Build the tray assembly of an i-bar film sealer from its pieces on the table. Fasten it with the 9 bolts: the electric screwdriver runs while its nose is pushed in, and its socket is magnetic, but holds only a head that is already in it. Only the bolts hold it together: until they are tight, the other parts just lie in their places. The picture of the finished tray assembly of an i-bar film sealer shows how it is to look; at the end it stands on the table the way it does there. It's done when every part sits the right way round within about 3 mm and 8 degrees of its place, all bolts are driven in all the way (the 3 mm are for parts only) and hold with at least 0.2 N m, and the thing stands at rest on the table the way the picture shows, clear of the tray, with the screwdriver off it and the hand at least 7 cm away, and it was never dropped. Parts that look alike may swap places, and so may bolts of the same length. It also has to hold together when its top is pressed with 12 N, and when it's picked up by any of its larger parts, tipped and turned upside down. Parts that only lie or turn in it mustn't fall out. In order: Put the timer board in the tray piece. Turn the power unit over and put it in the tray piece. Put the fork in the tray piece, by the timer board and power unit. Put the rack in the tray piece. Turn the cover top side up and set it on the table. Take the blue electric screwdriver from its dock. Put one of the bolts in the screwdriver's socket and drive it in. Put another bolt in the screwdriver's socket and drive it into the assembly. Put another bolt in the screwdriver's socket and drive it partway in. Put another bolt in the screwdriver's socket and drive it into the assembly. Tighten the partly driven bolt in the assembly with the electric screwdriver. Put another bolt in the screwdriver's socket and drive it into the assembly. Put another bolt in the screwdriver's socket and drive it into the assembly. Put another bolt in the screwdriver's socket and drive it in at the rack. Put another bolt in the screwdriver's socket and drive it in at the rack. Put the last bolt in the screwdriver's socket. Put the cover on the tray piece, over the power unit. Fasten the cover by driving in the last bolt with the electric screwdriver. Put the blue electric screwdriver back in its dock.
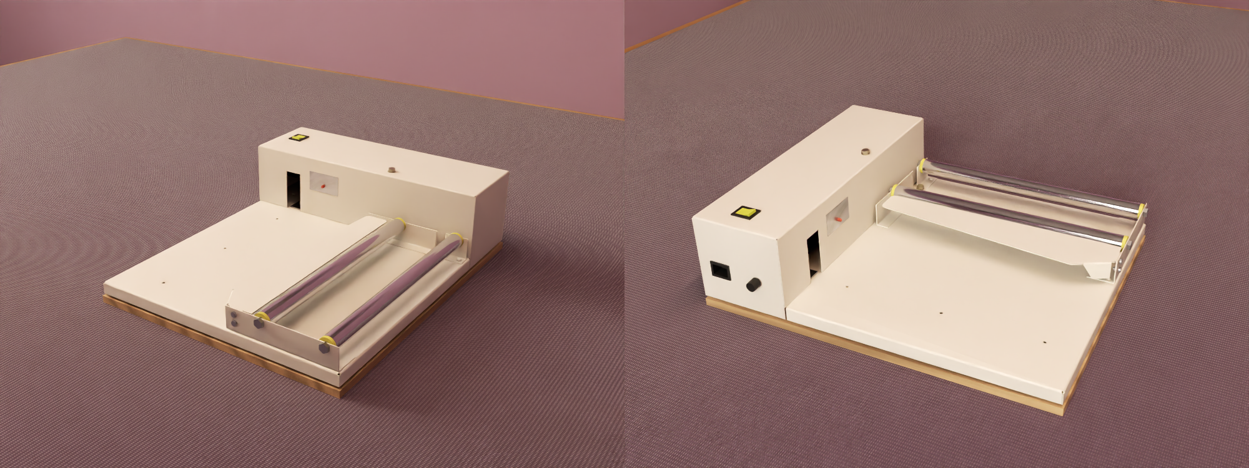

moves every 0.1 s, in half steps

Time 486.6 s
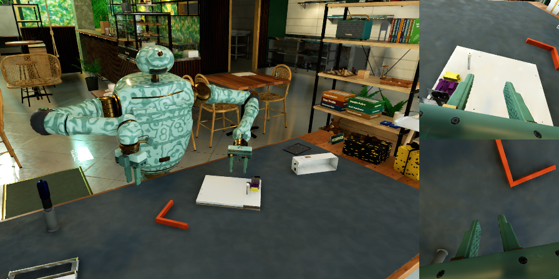C523 R426643487500600499588499452030e357585492 L528664541486549414401501516051e559609655

B500438500
B500440500
B500442500
B500447499
B500452499
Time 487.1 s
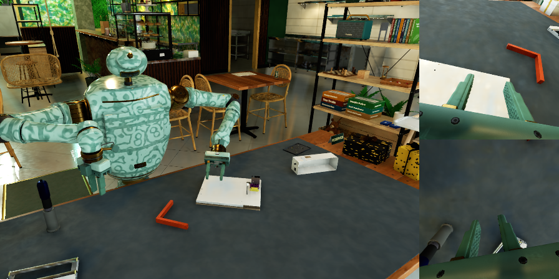C523 R400643471500600499588499452030e330585476 L502664525486549414401501516051e532609639

B500460500
B500469500
B499480500
B500489500
hold
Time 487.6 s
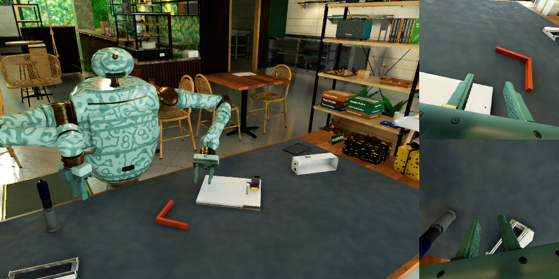C523 R389643465500600499588499452030e317585469 L491664519486549414401501516051e520609631

hold
hold
hold
hold
hold
hold
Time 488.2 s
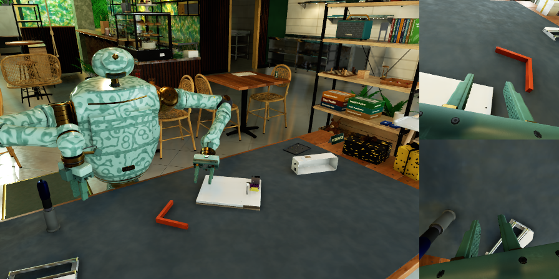C523 R390643465500600499588499452030e317585469 L492664519486549414401501516051e520609631

hold
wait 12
R499500498500502500512
R499504489499504503500
R497510475496510506529
R495518456494518512500
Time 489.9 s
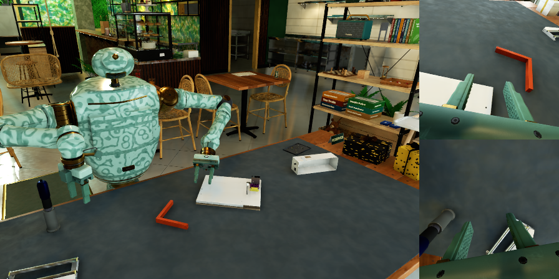C523 R389644462498600498586501449061e319585468 L492664519486549414401501516051e520609631

R491524440493528517510
R488530424490534520500
R487534413484538523500
R486538405483540524500
R486538402481540525500
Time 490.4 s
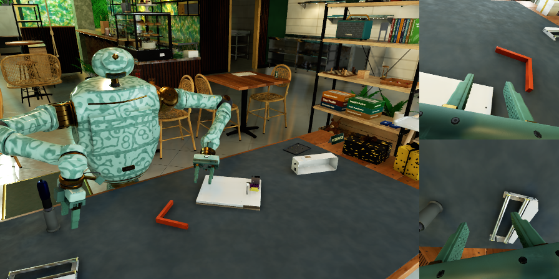C523 R387653441478597492565509424071e331586465 L492664519486549414401501516051e520609631

R486538402478540524500
R486536407475536523500
R484538415476532520500
R483540428479528517500
R483538446483520510500
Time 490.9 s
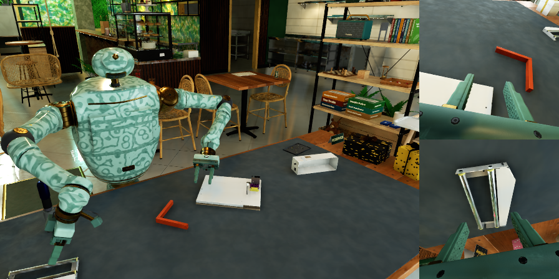C523 R384664418456589486535503407071e350594464 L492664519486549414401501516051e520609631

R485532465487512506500
R487522482493506503500
R492514493
R496508500
R498502501
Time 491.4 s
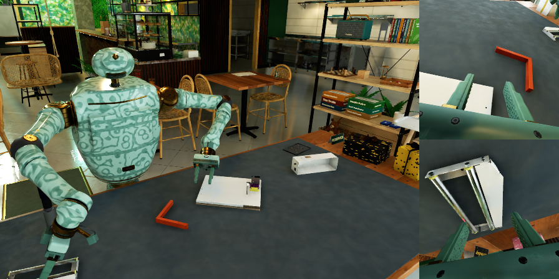C523 R381669413452586484530499405071e354599464 L492664519486549414401501516051e520609631

hold
hold
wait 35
R498498501500500500503
R497502499
R495508498500500500492
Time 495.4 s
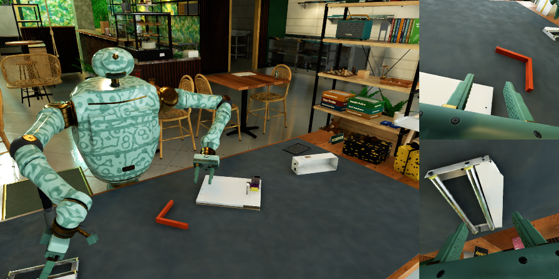C523 R381669413452586484530499405074e353599464 L492664519486549414401501516051e520609631

R489516496
R483524493498500501494
R480532490
R478536486499498498497
R478534486
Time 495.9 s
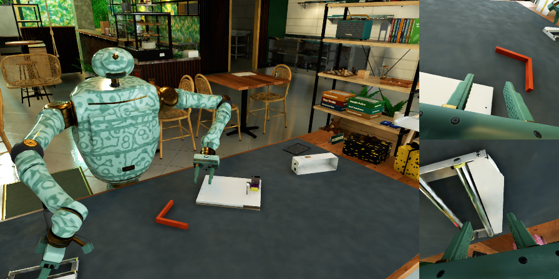C523 R377677410452586484530499405058e352603464 L492664519486549414401501516051e520609631

R478528486
R482524491
R487520495
R492512497
R495506498500500500503
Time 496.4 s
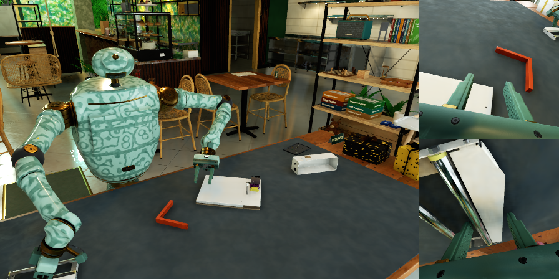C523 R372683408452586484531499405058e352608465 L492664519486549414401501516051e520609631

hold
R501500502500500500496
R501498502498500501460
R500498500498500501460
R500498500500500500490
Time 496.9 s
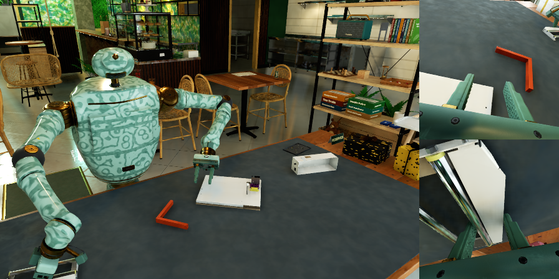C523 R372683408452586483530498405045e352608465 L492664519486549414401501516051e520609631

R498496501500500500490
R498492501499500498490
R498484501
R501476502e498480496
R501462502
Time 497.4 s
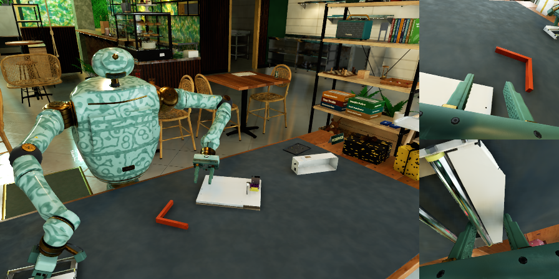C523 R372681408453586483530498405045e351605464 L492664519486549414401501516051e520609631

R500452500
R498450501
R500456500
R500466500
R501476502
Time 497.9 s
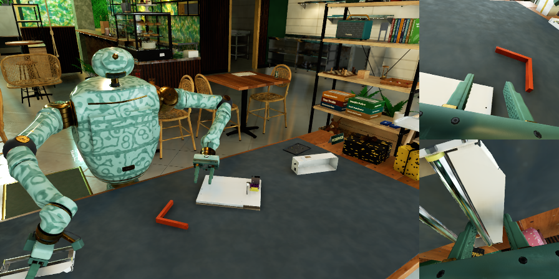C523 R372670408453586483530498405045e348599464 L492664519486549414401501516051e520609631

R501484502
hold
hold
hold
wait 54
B500501500
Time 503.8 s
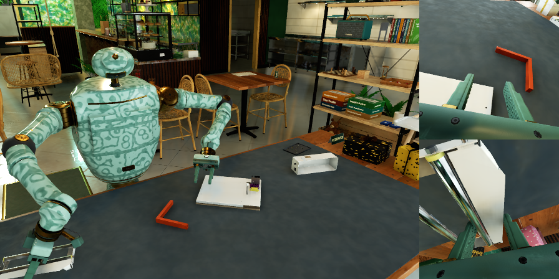C523 R373668408453586483530498405045e348598463 L492664519486549414401501516051e520609631

B500506500
B500514500
R504496503501500502500 B500523500
B500531501
B500539501
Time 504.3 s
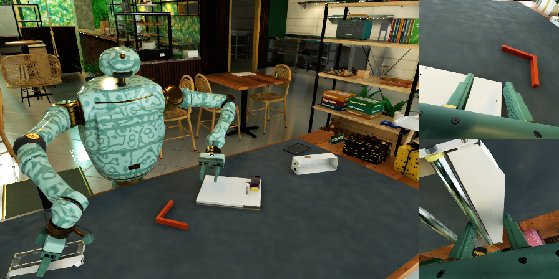C523 R381668412452586483531498405045e356598468 L500664524487549414401501516051e527609636

B500545500
B500551500
B500556501
B499560501
B499561501
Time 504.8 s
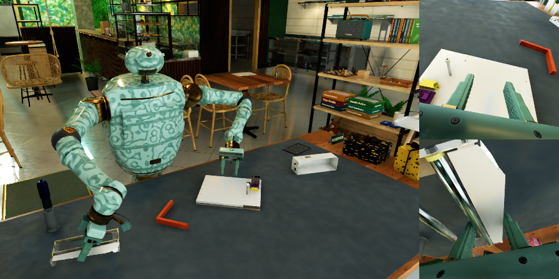C523 R405668427452586483531498405045e381598483 L524664538487549414401501516051e551609651

B500561501
B500562501
B500560501
B500557501
B500551501
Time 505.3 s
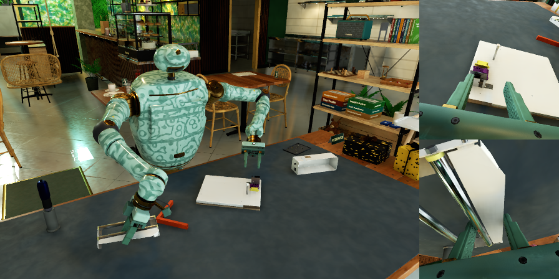C523 R431668442452586483531498405045e408598499 L549664554487549414401501516051e578609668

B500545500
B500538500
B500531501
B500523501
B500514500
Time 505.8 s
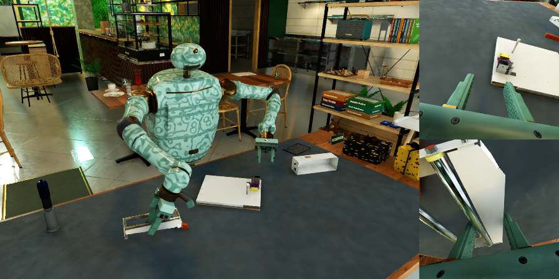C523 R449668453452586483531498405045e425598509 L567664565487549414401501515051e595609678

hold
hold
hold
hold
hold
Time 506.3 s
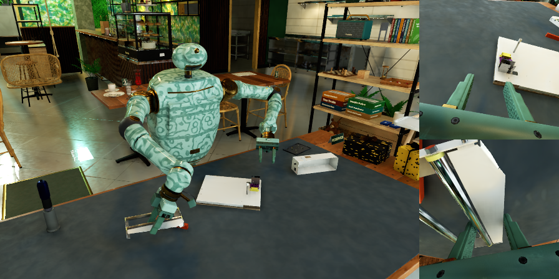C523 R451668454452586483531498405045e426598509 L569664566487549414401501515051e596609679

hold
hold
hold
hold
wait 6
R503496505502496499500
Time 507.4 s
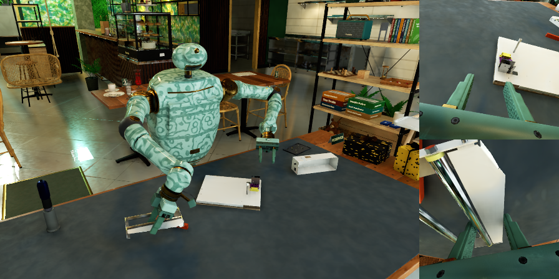C523 R451668454452586483532498405045e426598509 L569664566487549414401501515051e596609678

R511496513505488497500
R524494526513476494500
R538490542518462491500
R549486556523448487500
R559484567526436485500
